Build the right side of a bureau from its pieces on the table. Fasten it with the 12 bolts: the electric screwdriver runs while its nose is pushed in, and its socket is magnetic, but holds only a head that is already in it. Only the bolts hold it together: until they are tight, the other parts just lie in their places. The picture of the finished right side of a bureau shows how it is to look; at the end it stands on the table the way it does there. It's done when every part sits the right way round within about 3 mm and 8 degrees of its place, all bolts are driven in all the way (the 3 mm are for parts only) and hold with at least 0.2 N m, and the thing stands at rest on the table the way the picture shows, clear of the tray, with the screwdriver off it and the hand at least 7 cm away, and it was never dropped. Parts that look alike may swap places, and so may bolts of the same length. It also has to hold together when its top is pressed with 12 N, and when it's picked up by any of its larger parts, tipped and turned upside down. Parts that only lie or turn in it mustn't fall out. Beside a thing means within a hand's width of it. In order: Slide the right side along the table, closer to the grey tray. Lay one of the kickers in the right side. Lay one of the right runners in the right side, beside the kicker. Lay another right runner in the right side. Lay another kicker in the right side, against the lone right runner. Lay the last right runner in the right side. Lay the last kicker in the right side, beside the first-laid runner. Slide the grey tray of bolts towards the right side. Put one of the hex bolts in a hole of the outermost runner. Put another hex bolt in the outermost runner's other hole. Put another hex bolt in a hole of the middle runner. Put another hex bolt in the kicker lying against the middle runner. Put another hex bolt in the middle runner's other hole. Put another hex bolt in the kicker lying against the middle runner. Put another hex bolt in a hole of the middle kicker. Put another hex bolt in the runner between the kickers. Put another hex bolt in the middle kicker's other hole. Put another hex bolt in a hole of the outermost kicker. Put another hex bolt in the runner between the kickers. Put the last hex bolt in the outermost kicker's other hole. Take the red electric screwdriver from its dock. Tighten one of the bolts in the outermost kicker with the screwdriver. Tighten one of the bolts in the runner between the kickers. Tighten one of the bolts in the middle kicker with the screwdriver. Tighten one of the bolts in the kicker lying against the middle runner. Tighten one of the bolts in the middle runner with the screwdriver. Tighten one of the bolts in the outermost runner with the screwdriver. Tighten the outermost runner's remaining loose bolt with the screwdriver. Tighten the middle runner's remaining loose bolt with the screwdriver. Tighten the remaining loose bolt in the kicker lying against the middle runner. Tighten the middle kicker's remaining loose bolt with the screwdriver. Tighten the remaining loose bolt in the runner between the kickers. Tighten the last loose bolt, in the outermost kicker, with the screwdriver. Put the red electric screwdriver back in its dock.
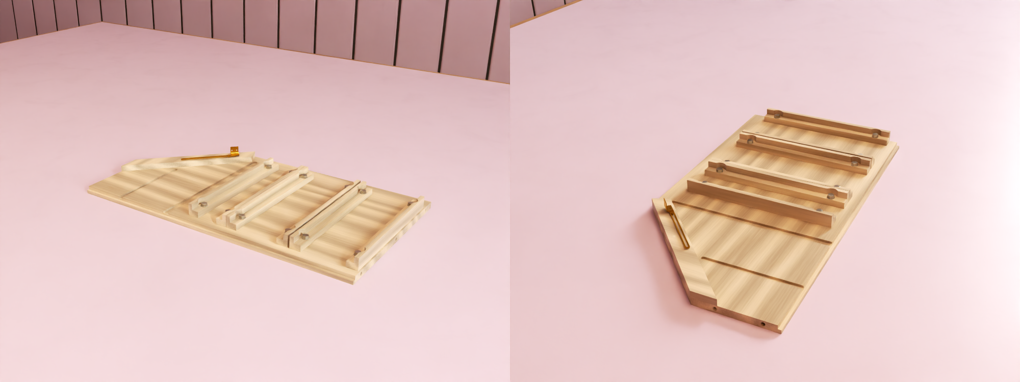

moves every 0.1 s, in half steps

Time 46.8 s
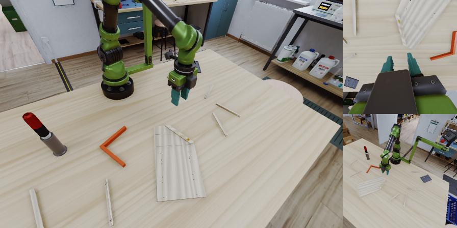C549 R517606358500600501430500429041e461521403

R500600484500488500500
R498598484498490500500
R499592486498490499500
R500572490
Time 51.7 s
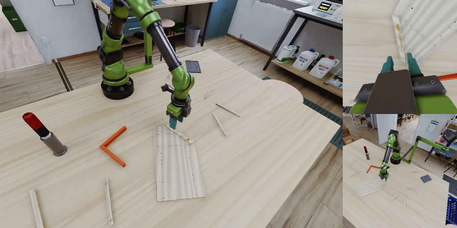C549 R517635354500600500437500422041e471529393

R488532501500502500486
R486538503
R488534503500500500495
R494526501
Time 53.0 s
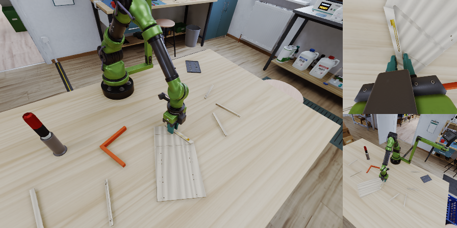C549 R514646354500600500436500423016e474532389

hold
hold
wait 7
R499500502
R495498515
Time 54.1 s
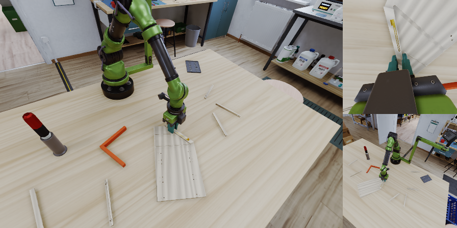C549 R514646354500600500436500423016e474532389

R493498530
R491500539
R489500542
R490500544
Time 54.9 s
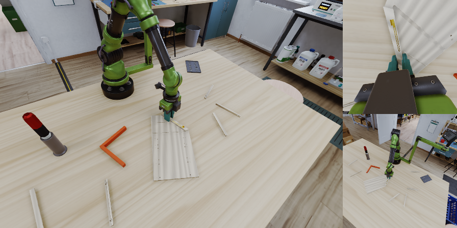C549 R510646372500600500436500423016e471527398

R489500542
R489500542
R489498542
R490500537
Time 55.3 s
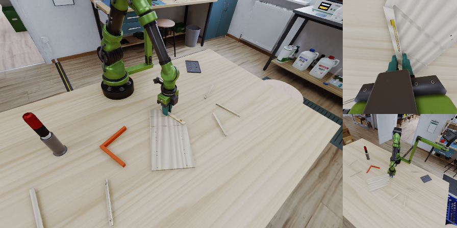C549 R507646381500600500436500423016e469525402

R494500528500500500514
R496498517500500500511
hold
R500500500
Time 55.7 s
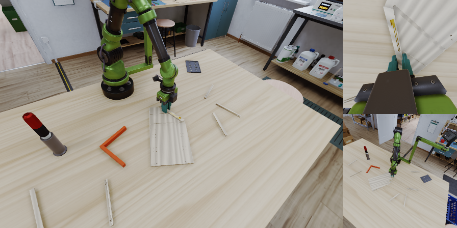C549 R507646384500600500437500423016e469524404

hold
hold
R500496500500500500507
R500480500
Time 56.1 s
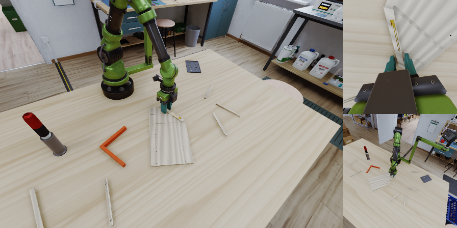C549 R507646384500600500436500423027e468524404

R500464500500500500514
R502460500
R500466500
R500480498
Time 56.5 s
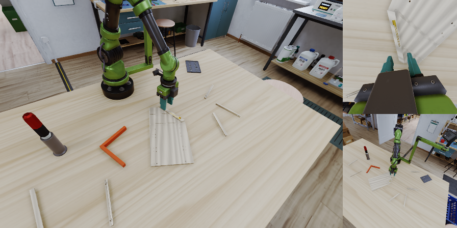C549 R507638384500600500436500423041e463521408

hold
hold
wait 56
R505496505500496500500
R519488512500486500500
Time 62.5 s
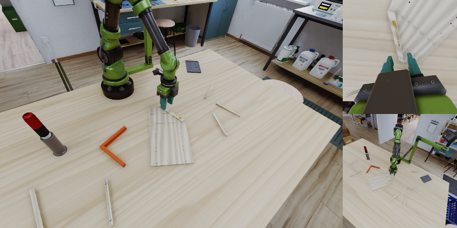C549 R507637384500600500437500422041e462521408

R540480521500472500505
R559472533500458500500
R572468544500448500500
R580472549500442500500
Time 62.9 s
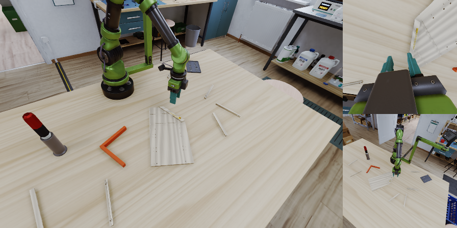C549 R519631391500600500462500407041e465521409

R582478552502438500507
R585482556502436500500
R586486558500434498500
R584492558500434498500
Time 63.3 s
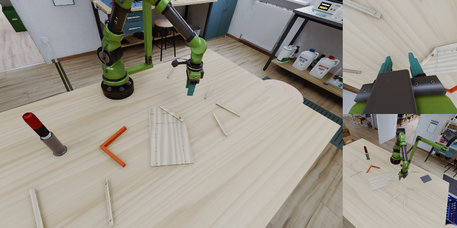C549 R535627401500600500503500400048e474525409

R582496559500434500500
R579500557500436500500
R577504558502436500505
R577510556501434498500
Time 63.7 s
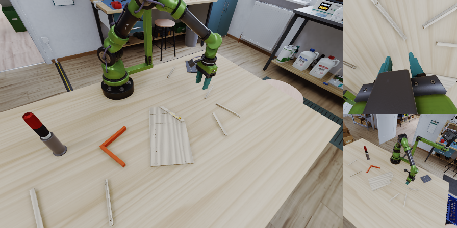C549 R554627416499600500555501417048e486533409

R574520552500436498500
R569528549500440498500
R554532538500454500505
R530530522500474500505
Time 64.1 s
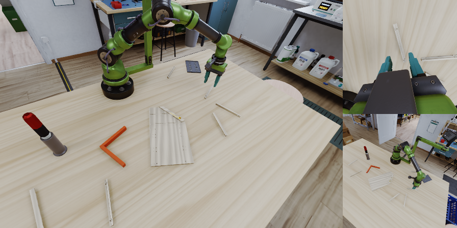C549 R569632426499600500585501448048e499545411

R510524508500490498505
R502512500
hold
hold
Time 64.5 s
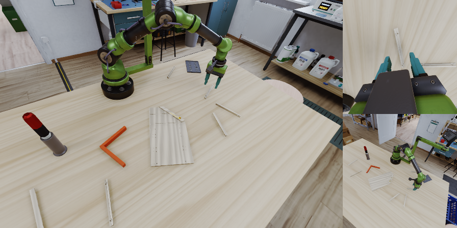C549 R570635427500600500587500451053e501547411

hold
R500500500502500500503
hold
hold
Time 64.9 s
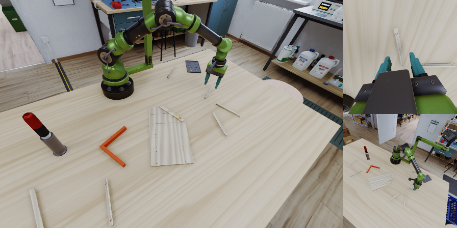C549 R570635427500600501587500451053e501547411

hold
R500500500498500500496
hold
hold
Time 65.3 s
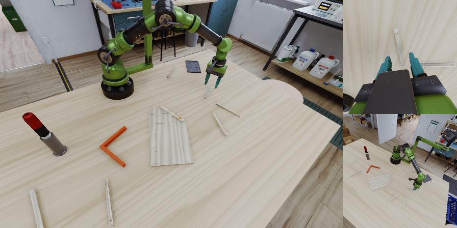C549 R570635427500600500587500451051e501547411

hold
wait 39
R500506500500502500483
R500516502
R499526502500500500465
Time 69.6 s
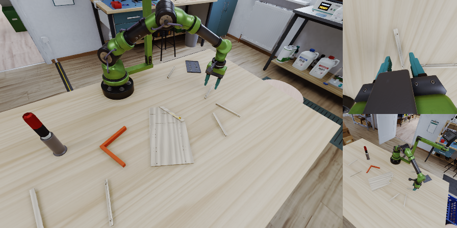C549 R570638427500600500587500451051e501547411

R499530502
R498530500500500500464
R498528500
R500524500
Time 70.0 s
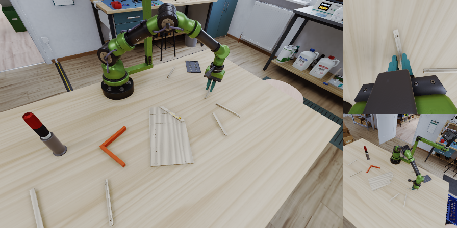C549 R570644427500600500587500451015e503550411

R500518502
R500512500
R500504500
hold
R500498500500500500486
hold
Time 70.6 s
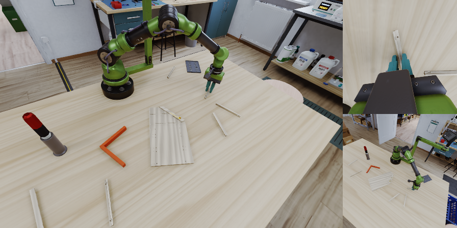C549 R570646427500600500587500451015e504551411

R500500500
hold
hold
hold
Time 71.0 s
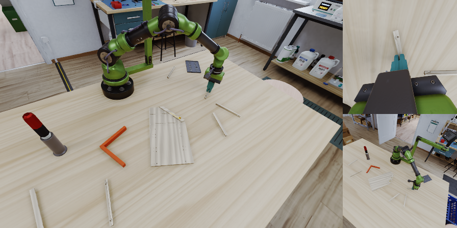C549 R570646427500600500587500451003e504551411

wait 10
R500492500
R500476498
R492458485502504500500
R482446467502512500500
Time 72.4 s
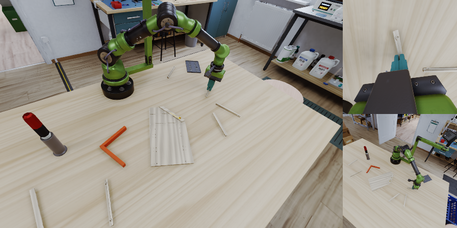C549 R569641426500600500587500450003e502548410

R471448445500518500500
R461458429500524500500
R456468418500526502500
R453476415500528502500
